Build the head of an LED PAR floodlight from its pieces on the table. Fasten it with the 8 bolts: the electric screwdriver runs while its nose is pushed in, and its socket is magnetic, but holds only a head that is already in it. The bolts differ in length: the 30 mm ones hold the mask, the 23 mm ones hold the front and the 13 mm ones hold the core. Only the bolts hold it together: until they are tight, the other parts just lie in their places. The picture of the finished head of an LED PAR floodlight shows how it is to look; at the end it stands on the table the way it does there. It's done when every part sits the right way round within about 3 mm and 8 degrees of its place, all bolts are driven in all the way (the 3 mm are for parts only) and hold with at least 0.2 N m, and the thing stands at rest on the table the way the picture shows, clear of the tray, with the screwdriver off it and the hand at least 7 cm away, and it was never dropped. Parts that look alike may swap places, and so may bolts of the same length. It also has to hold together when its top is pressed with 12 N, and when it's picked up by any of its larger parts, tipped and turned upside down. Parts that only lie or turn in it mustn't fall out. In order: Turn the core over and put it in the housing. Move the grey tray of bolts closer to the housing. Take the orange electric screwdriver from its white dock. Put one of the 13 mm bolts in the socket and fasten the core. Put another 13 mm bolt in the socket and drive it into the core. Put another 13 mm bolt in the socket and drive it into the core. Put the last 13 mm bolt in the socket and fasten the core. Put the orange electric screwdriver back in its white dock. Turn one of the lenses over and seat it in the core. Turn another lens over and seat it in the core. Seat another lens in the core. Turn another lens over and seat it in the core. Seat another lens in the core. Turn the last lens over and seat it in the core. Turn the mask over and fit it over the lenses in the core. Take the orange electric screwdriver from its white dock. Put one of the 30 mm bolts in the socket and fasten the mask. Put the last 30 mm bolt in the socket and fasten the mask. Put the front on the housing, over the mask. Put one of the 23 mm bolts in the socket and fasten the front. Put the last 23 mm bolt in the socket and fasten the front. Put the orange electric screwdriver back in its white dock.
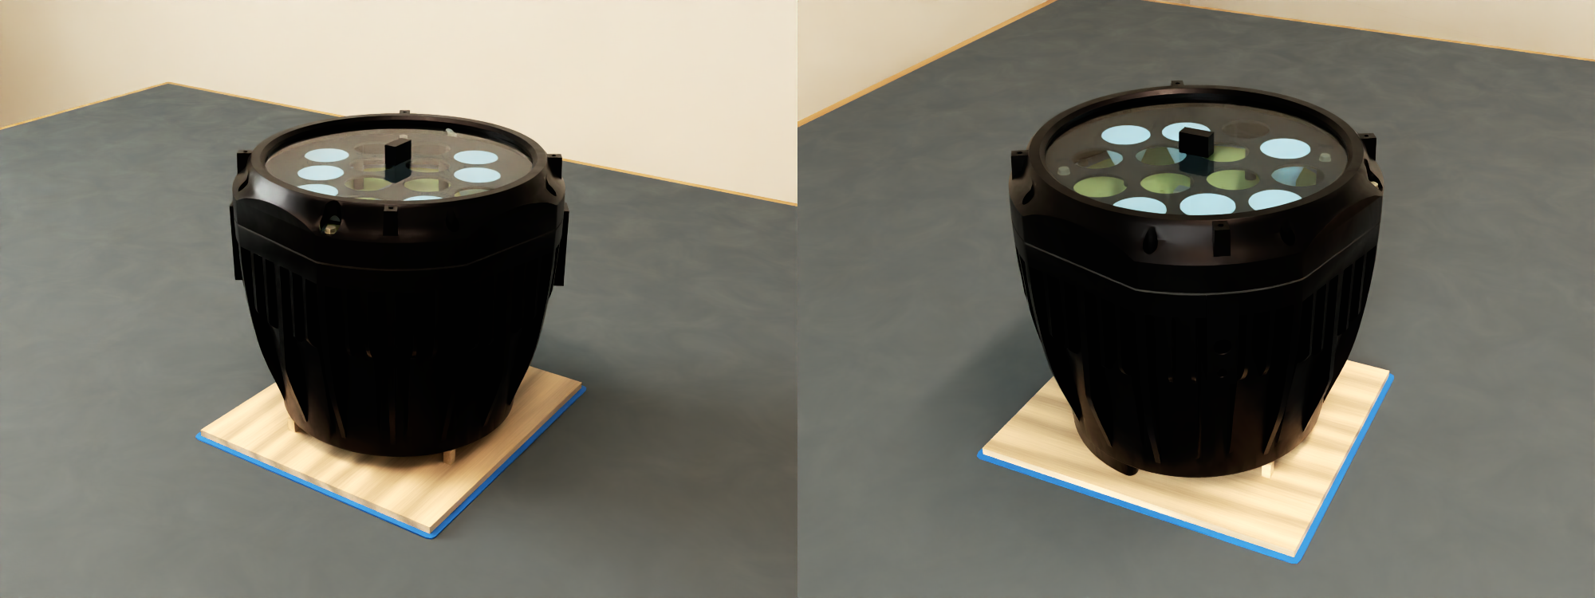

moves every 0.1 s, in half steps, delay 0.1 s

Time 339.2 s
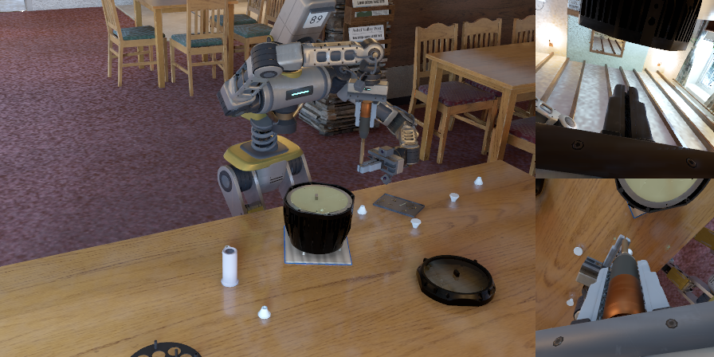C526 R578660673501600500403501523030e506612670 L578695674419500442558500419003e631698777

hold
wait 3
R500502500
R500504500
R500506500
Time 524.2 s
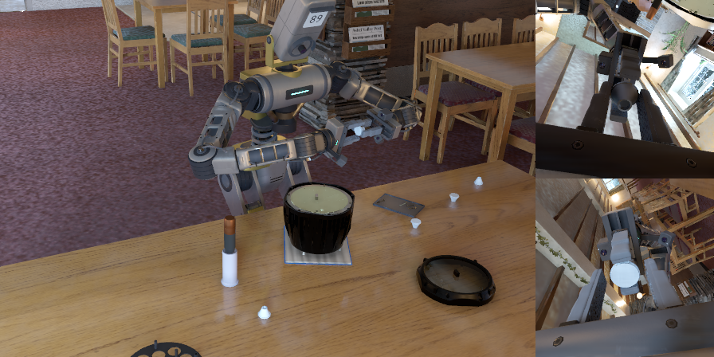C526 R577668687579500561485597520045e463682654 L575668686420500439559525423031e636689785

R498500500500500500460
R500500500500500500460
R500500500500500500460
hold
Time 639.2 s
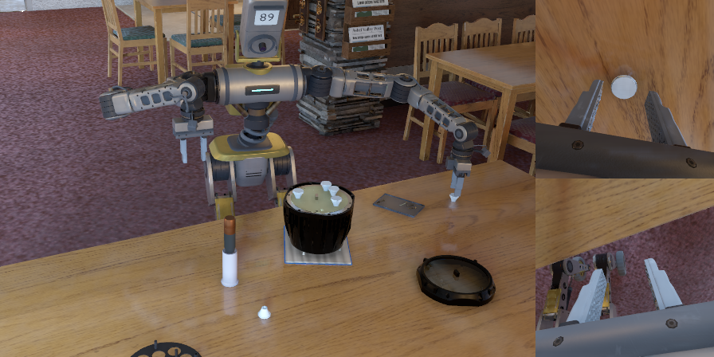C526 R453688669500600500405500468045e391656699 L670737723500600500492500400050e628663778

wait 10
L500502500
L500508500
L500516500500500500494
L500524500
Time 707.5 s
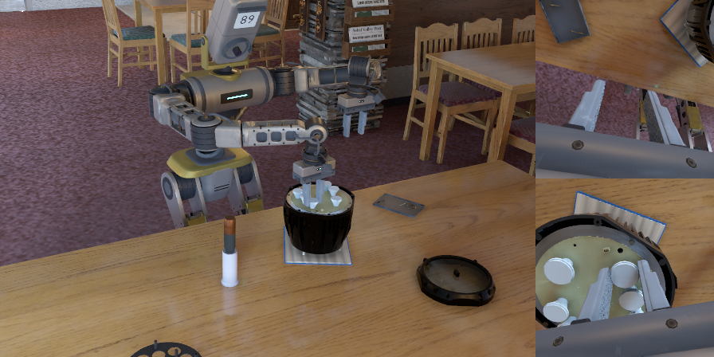C526 R540704634502600501414502448030e467653637 L575679703500600500412500452046e594647768

R500504500
R500506500
hold
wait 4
R500502500500500500514
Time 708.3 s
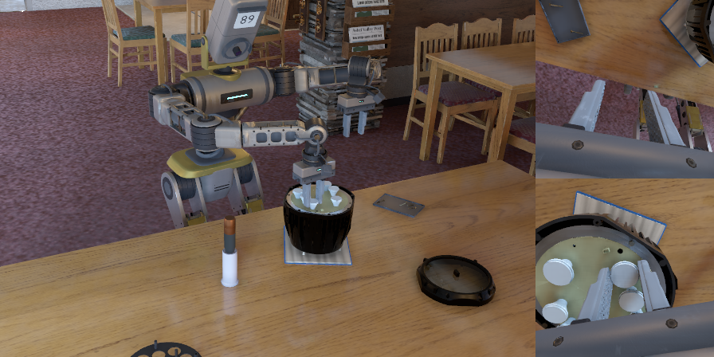C526 R540704634502600501414502448030e467653637 L575679703500600500412500452046e594647768

R500502500500500500508
R500502500
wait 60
R500498500
R500492500
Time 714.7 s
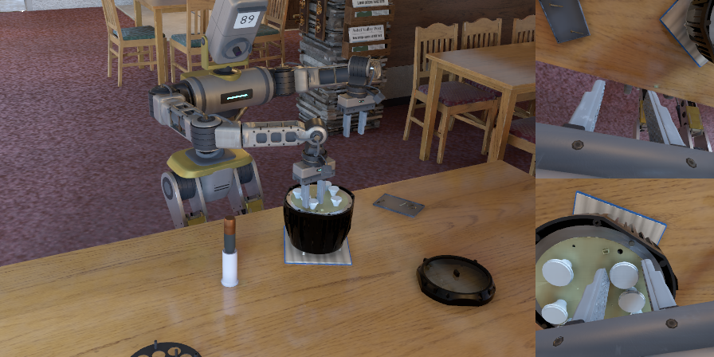C526 R540704634502600501414502448038e467654637 L575679703500600500412500452046e594647768

R498482500
R496468499
R488456500
R476446498
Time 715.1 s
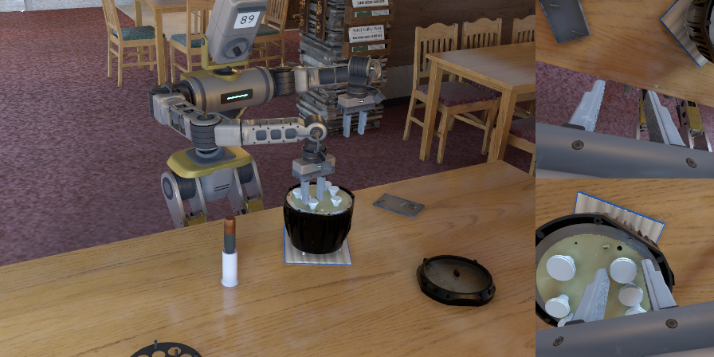C526 R539701634502600501414502448038e466652637 L575679703500600500412500452046e594647768

R464444495
R460450497
R464462497
R472474499
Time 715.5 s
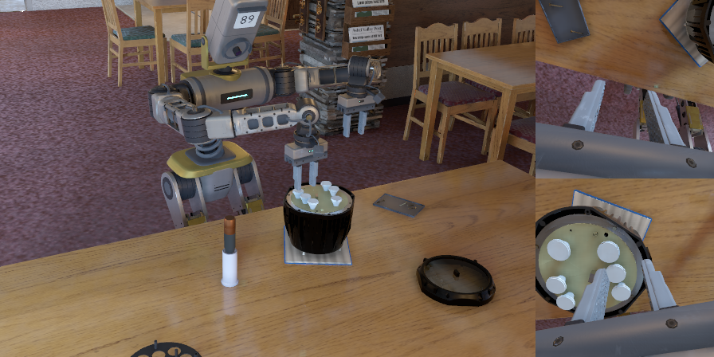C526 R532689633502600501414503448038e460647634 L575679703500600500412500452046e594647768

R480486498
R490494500
hold
R500500500
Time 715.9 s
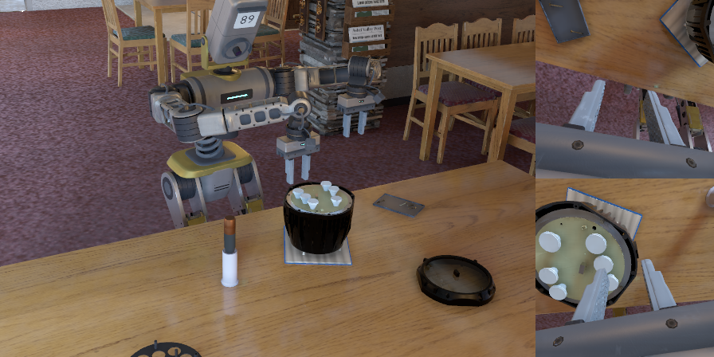C526 R528685633502600501414503448038e456646632 L575679703500600500412500452046e595647768

hold
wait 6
R500506500 L500506500
R500518500 L500518500e500516500
R500532500 L500532500e500532500
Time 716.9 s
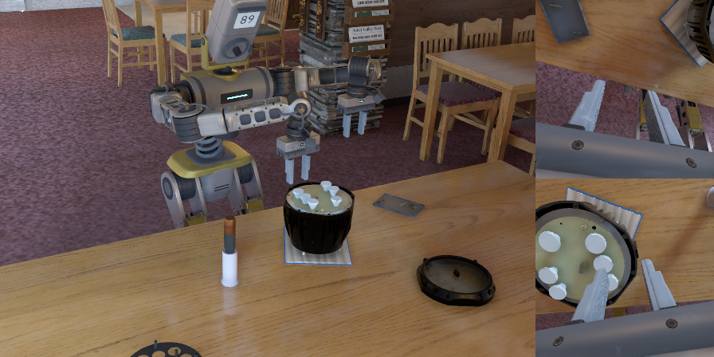C526 R528686633502600501414503448038e456647632 L575679703500600500412500452046e595648768

R500534500 L500534500e500536500
R500522500 L500522500
R500506500
hold
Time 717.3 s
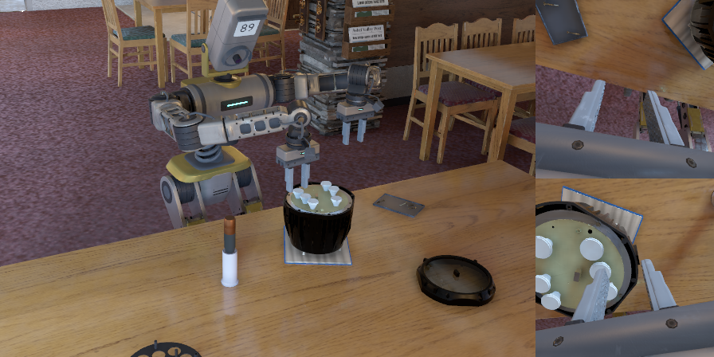C526 R528692633502600501414502448038e456652632 L575685703500600500412500452046e595653768

hold
hold
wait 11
B500500501
R504500503 L502500502 B500500506
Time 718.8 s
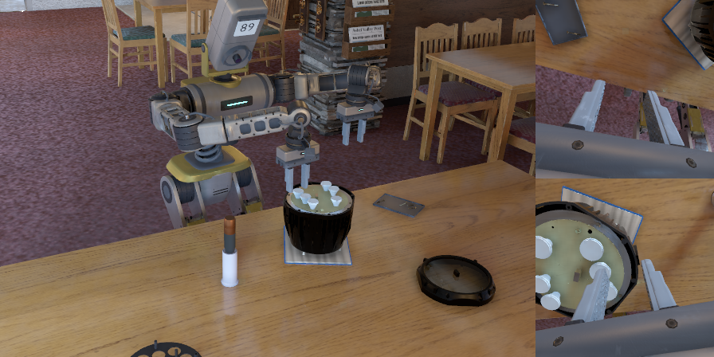C526 R528692633502600501414502448038e456652632 L575685703500600500412500452046e595653768

R511500506500498500500 L504500511500498500500 B500500513
R518500512500494500500 L507500520500494500500 B500500521
R522500514500494500500 L508500524500494500500 B500500528
R524500515500494500500 L508500524500494500500 B500500535
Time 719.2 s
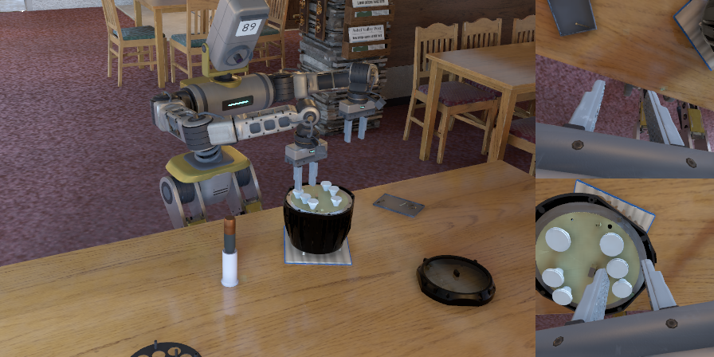C526 R536692638502600502418503442038e462652633 L578685711500600500416500446046e593653775

R523500517500494500500 L507500526500494500500 B500500542
R523500519500494500500 L505500525500494500500 B500500548
R521500518498494500500 L504500523500494500500 B500500554
R517500515498494500500 L502500523500494500500 B500500560
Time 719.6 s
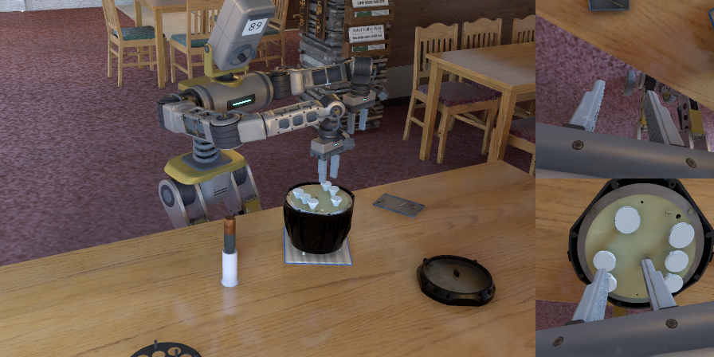C526 R556692654501600502432502427038e486651638 L582685734500600500429500430046e584654802

R515500517500494500500 L500500522500494500500 B500500565
R515500517500494500500 L500498520500494500500 B500500569
R512500514 L499498516500496500500 B500500573
R510500514500496498500 L497500516500496500500 B500500576
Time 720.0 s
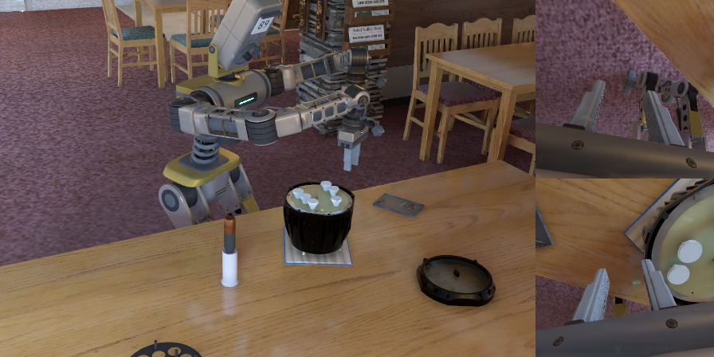C526 R573692674501600502449502414038e504651645 L581685758500600500446500416046e572654822

R508498514500496498500 L497500514 B500500579
R506500511 L498500512500498500500 B500500582
R504500511500498500500 L496500509500498500500 B500500583
R502500509 L497500507 B500500584
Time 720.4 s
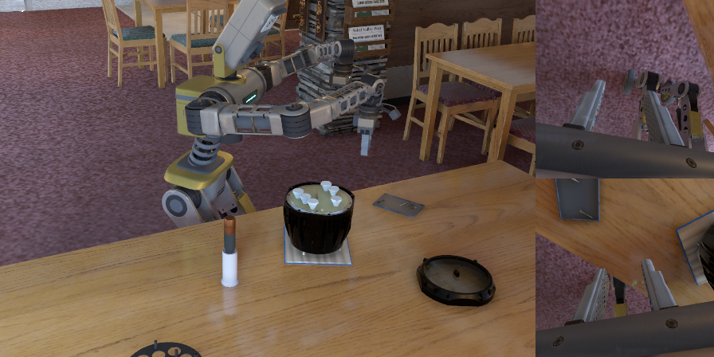C526 R588692709501600502477502403038e532651663 L571685791500600500472500404046e540655852

R501500504500498500500 L499500506500498500500 B500500584
R500500502 B500500584
L500500500 B500500582
R500500498 L501500496 B500500580
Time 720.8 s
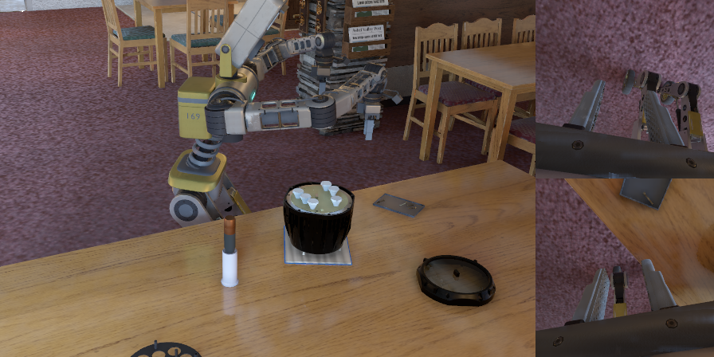C526 R592692741500600502503502400038e550651683 L555685817500600500498500400046e509655867

R501500494500502500500 L503500494 B500500578
R500500490 L505500495500502502500 B500500575
R500500490500502500500e498494487 L507500495 B500500571
R503500486500502500500 L508500491500504500500 B500500567
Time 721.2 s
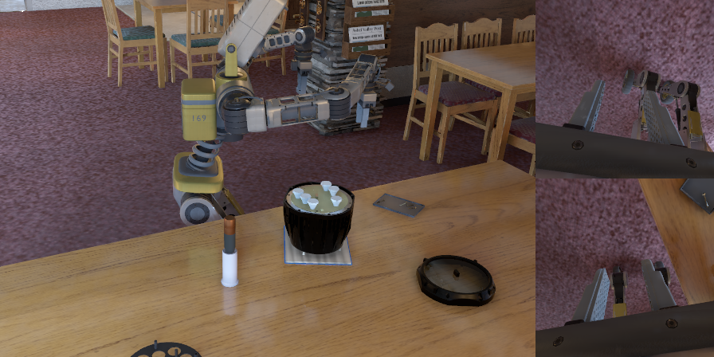C526 R590692765499600502522502402038e559651697 L539685832500600500518500402046e488655872

R505498485500504500500 L510500490 B500500562
R503498484502504500500 L514500490502504500500 B500500557
R506500481500504500500 L516500491502504500500 B500500551
R508502479500506500500 L516500489500506500500 B500500545
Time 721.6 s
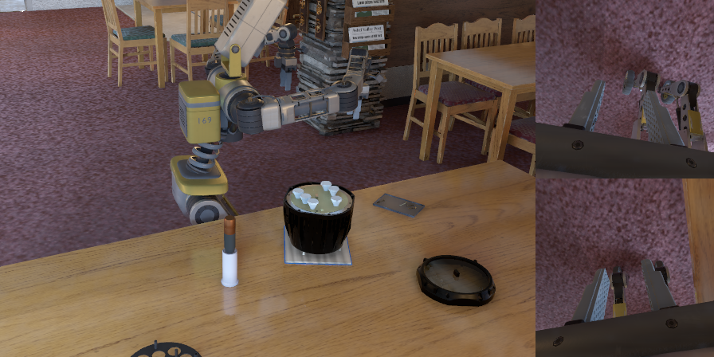C526 R585692784499600502537503407038e567651713 L524685842500600500533500406046e467655873

R508502477500506500500 L518500489500506500500 B500500539
R508500477500506500500 L520500490500506500500 B500500532
R509500475500506500500 L523500488500506500500 B500500524
R511500474500506500500 L523500488500506500500 B500500517
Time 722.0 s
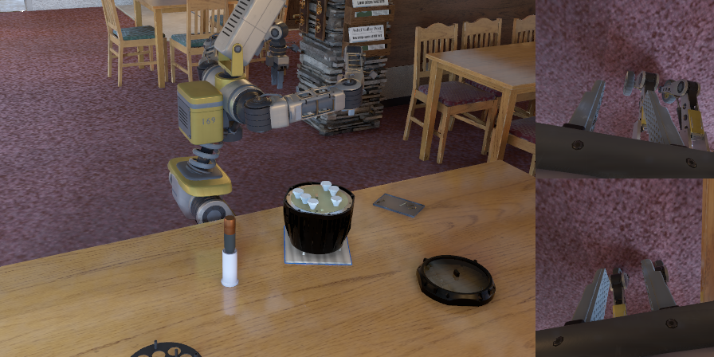C526 R582692792499600502543502410038e572651721 L517685846500600500539500408046e455655872

R513500472500506500500 L525500488500506500500 B500500510
R511500474500506500500 L523500488500506500500
R511500476500506500500 L520500490500506500500
R507500483500504500500 L516500491500504500500
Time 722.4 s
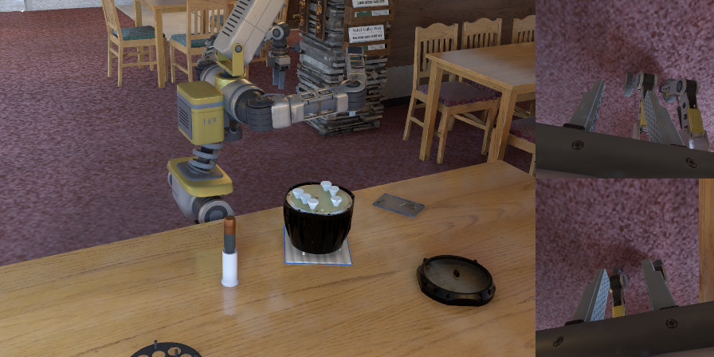C526 R583692789499600502541502409038e574652718 L520685844500600500537500407046e457654872

R504500491500504500500 L509500496e508492500
R501500496 L504500499500502500500
hold
hold
